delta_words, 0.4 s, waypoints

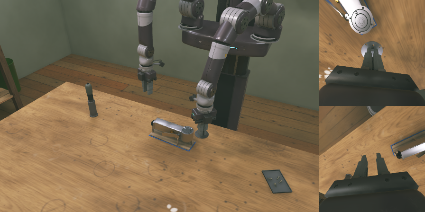R -70 688 1154, 0 100 0, 67 0 -74, 28. L 182 740 877, 0 100 -1, 95 0 30, 7. Base. Camera 861, -1 56 83, 100 1 0

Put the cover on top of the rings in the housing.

R right 0 L left 35 up 22 away 36 ccw 34 close 7 B500500500
